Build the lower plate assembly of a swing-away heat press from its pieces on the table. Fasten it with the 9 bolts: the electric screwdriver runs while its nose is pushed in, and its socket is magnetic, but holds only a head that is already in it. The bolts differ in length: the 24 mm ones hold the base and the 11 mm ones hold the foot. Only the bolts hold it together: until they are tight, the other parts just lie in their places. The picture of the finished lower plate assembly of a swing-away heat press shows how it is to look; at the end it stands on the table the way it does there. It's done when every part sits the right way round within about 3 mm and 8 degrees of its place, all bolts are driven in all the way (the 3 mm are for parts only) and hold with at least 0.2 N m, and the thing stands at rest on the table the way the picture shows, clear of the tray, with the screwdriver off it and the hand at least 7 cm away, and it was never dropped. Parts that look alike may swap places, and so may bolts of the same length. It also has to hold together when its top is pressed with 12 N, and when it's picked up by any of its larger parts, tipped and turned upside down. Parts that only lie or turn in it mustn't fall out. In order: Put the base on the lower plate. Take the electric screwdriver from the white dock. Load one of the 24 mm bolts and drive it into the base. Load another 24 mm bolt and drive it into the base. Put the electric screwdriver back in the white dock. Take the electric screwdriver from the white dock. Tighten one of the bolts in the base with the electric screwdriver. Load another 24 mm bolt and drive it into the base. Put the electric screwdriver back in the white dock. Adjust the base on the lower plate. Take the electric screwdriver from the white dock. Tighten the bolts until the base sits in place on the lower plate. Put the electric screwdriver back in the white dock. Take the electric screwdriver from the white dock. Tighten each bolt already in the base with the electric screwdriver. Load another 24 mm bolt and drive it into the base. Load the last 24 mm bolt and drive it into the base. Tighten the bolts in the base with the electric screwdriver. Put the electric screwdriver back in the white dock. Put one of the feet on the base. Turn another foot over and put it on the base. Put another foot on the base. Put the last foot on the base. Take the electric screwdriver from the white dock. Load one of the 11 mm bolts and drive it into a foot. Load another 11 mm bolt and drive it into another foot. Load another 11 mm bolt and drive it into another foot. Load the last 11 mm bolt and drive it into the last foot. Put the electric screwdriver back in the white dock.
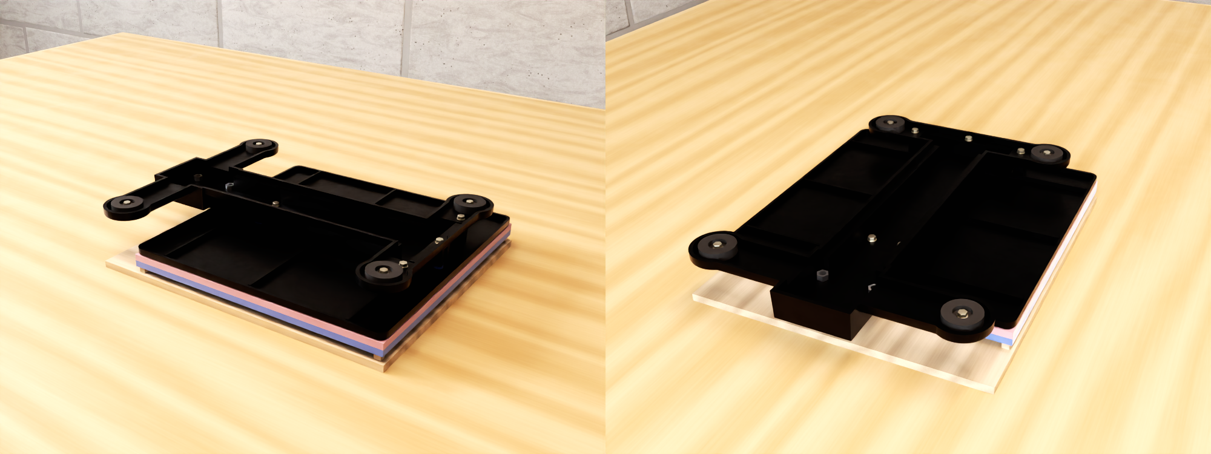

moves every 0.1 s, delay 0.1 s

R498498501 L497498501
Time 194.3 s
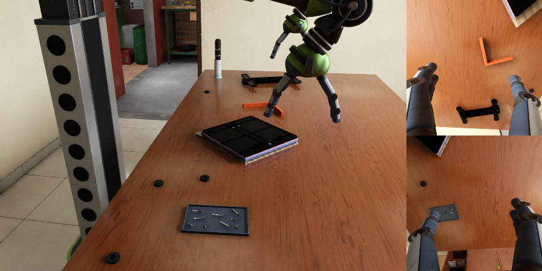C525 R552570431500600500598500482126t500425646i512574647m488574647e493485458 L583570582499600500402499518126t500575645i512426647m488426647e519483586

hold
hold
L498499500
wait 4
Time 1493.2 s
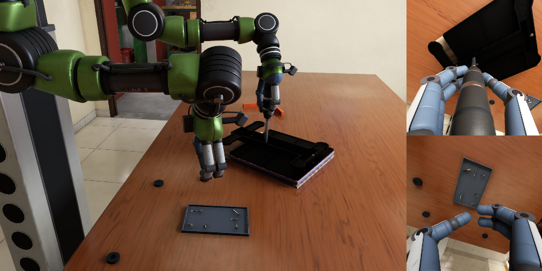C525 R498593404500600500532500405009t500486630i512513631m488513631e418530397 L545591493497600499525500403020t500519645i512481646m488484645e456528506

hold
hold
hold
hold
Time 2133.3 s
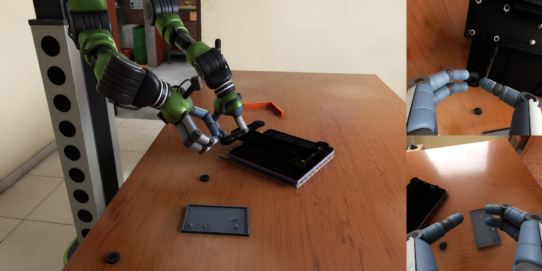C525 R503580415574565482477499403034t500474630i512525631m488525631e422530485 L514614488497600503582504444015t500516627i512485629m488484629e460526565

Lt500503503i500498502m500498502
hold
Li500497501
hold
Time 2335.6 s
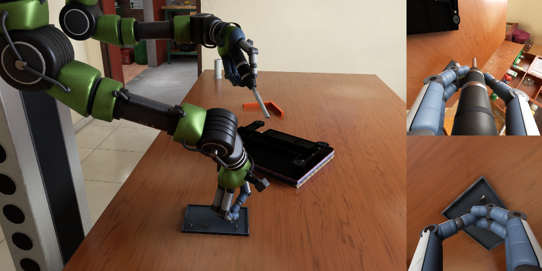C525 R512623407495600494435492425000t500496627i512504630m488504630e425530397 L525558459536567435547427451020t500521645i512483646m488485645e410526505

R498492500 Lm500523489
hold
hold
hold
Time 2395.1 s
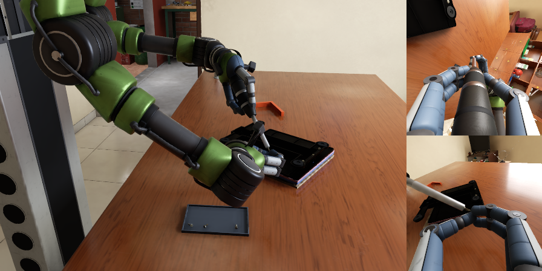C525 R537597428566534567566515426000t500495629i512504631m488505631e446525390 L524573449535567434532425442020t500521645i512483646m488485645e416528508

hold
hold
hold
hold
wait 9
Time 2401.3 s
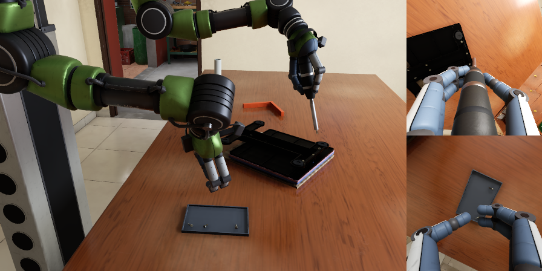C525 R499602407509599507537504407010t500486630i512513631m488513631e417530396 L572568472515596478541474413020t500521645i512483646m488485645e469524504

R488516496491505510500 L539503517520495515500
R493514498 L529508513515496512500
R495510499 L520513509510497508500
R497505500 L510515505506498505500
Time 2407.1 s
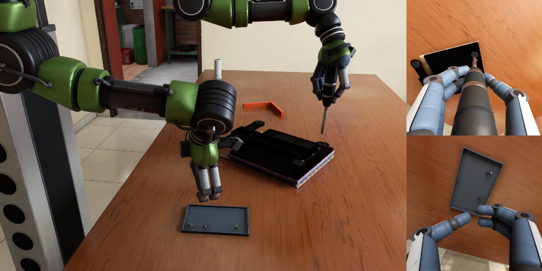C525 R496607405500600499532499405010t500486630i512513631m488513631e418530396 L584577478499600499549500413020t500521645i512484646m488485645e490514501

hold
L500502500
L501505501
L501508501
L500509501
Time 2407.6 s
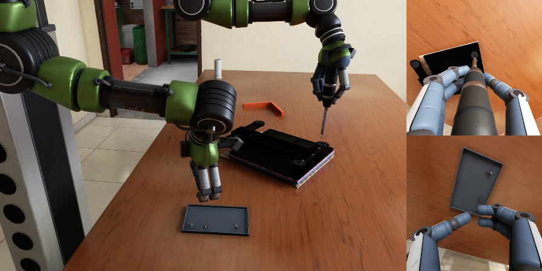C525 R496607405500600499532499405010t500486630i512513631m488513631e418530396 L584577478499600499549500413020t500521645i512484646m488485645e490514501

L500508500
L499506500
L499503500
hold
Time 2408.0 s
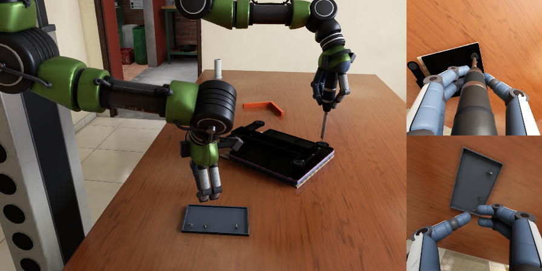C525 R496607405500600499532499405010t500486630i512513631m488513631e418530396 L584581478499600499548500413020t500521645i512484646m488485645e491513501

hold
hold
hold
hold
hold
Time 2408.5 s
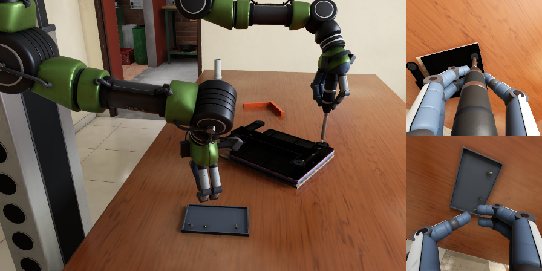C525 R496607405500600499532499405010t500486630i512513631m488513631e418530396 L584581478499600499549500413020t500521645i512484646m488485645e491513501

hold
hold
hold
hold
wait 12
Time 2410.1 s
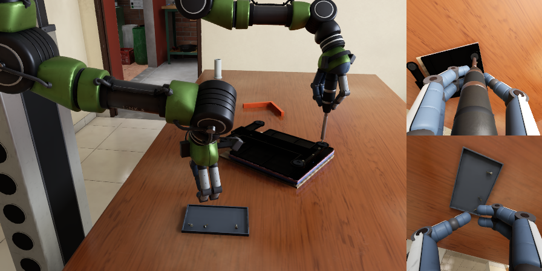C525 R496607405500600499532499405010t500486630i512513631m488513631e418530396 L584581478499600499549500413020t500521645i512484646m488485645e491513501

hold
hold
hold
hold
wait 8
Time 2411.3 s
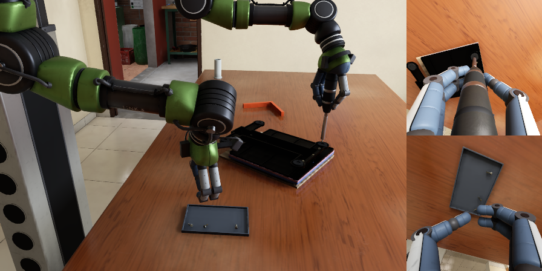C525 R496607405500600499532499405010t500486630i512513631m488513631e418530396 L584581478499600499549500413020t500521645i512484646m488485645e491513501

hold
hold
hold
hold
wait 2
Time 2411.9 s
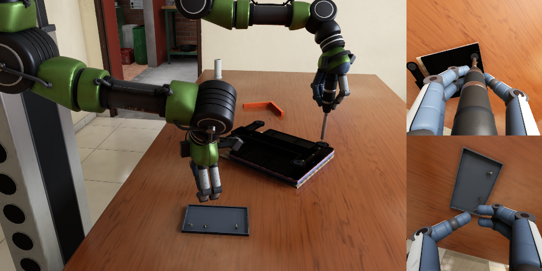C525 R496607405500600499532499405010t500486630i512513631m488513631e418530396 L584581478499600499549500413020t500521645i512484646m488485645e491513501

hold
hold
hold
hold
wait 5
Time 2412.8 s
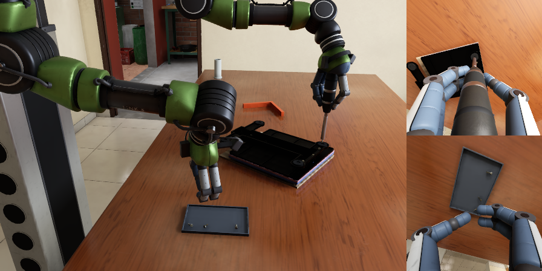C525 R496607405500600499532499405010t500486630i512513631m488513631e418530396 L584581478499600499549500413020t500521645i512484646m488485645e491513501

L499499500
L499500500
L499501500
L499502500
L499502500
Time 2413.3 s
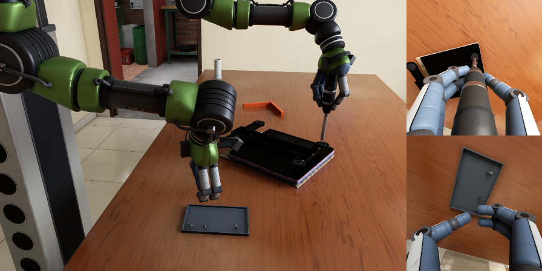C525 R496607405500600499532499405010t500486630i512513631m488513631e418530396 L584582478499600499549500413020t500521645i512484646m488485645e491513501

hold
L499501499
hold
L499501499
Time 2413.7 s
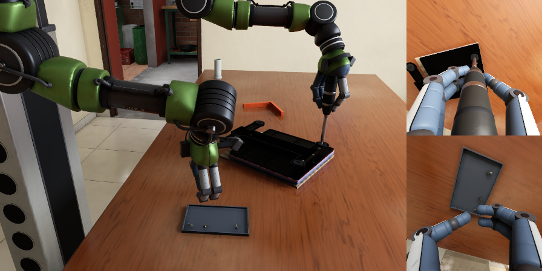C525 R496607405500600499532499405010t500486630i512513631m488513631e418530396 L585583478499600499548500413020t500521645i512484646m488485645e491513501

hold
L499501500
L498502500m500522490
L499498500
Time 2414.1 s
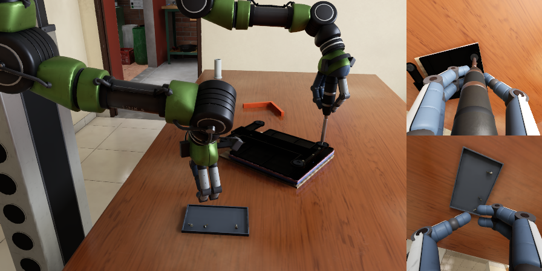C525 R496607405500600499532499405010t500486630i512513631m488513631e418530396 L585583478499600499548500413019t500521645i512484646m488485645e492512501

hold
hold
Lt500468483
hold
hold
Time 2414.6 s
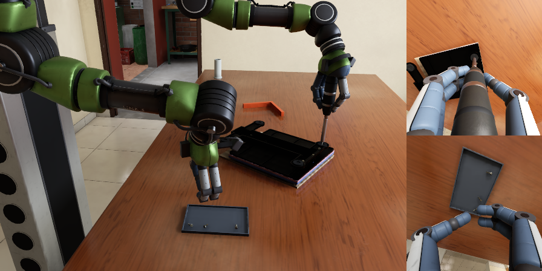C525 R496607405500600499532499405010t500486630i512513631m488513631e418530396 L585583478499600499549500413019t500521645i512484646m488485645e492512501

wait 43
L498499500
hold
L498499501
hold
L499499502
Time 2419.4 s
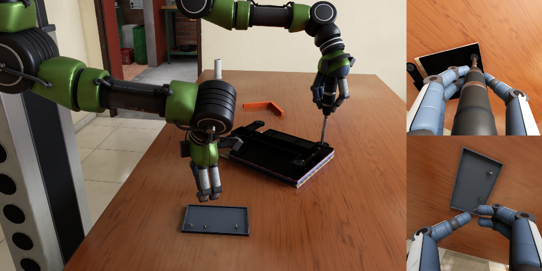C525 R496607405500600499532499405010t500486630i512513631m488513631e418530396 L585583478499600499548500413019t500521645i512484646m488485645e491513501

hold
L499499501
hold
hold
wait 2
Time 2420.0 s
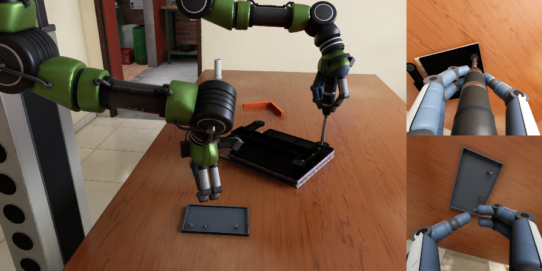C525 R496607405500600499532499405010t500486630i512513631m488513631e418530396 L585583478499600499549499413019t500521645i512484646m488485645e491513501

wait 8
L499500500
hold
L499501500
L499502500
L499503500
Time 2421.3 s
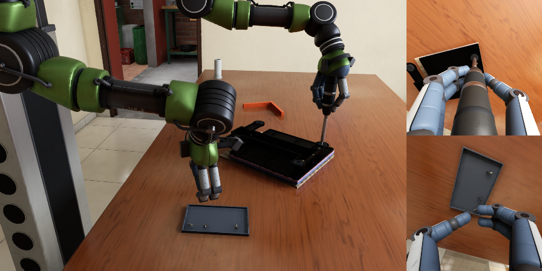C525 R496607405500600499532499405010t500486630i512513631m488513631e418530396 L585583478499600499549499413019t500521645i512484646m488485645e492512501

hold
L499498500
hold
hold
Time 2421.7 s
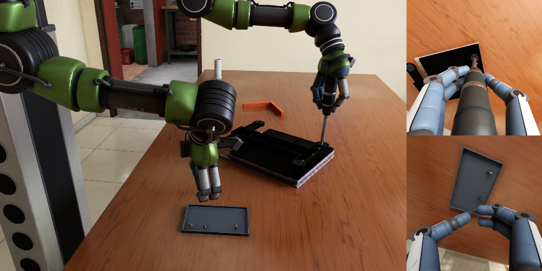C525 R496607405500600499532499405010t500486630i512513631m488513631e418530396 L585583478499600499549500413019t500521645i512484646m488485645e492512501

hold
hold
hold
hold
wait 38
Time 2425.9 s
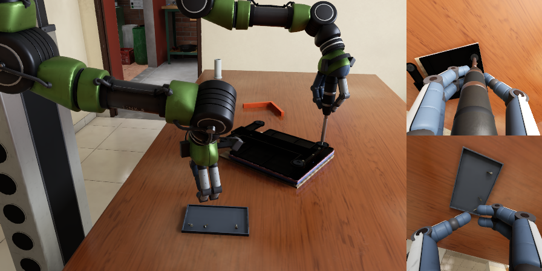C525 R496607405500600499532499405010t500486630i512513631m488513631e418530396 L585583478499600499549500413019t500521645i512484646m488485645e492512501

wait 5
L498499500
hold
hold
hold
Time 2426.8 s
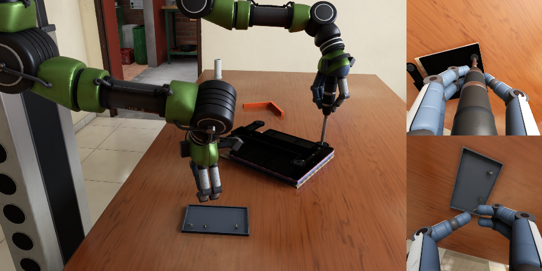C525 R496607405500600499532499405010t500486630i512513631m488513631e418530396 L585583478499600499549500413019t500521645i512484646m488485645e491513501

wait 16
L498500499
hold
L498501499
hold
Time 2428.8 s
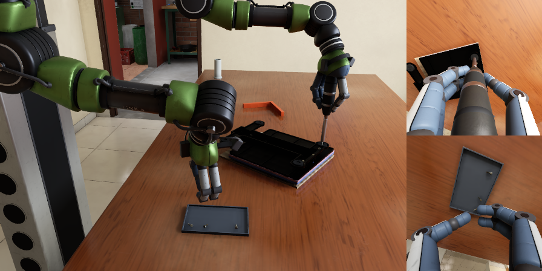C525 R496607405500600499532499405010t500486630i512513631m488513631e418530396 L584583478499600499549500413019t500521645i512484646m488485645e491513501

L499502500
hold
hold
L499498500500500500500
hold
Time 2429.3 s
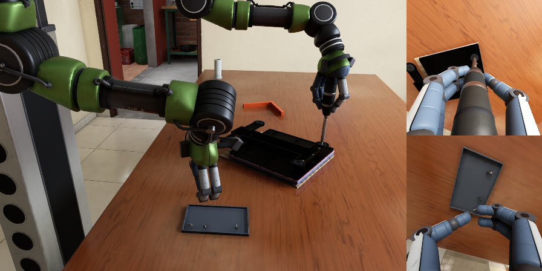C525 R496607405500600499532499405010t500486630i512513631m488513631e418530396 L584584478499600499549500413019t500521645i512484646m488485645e491513501

hold
hold
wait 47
L500499500
hold
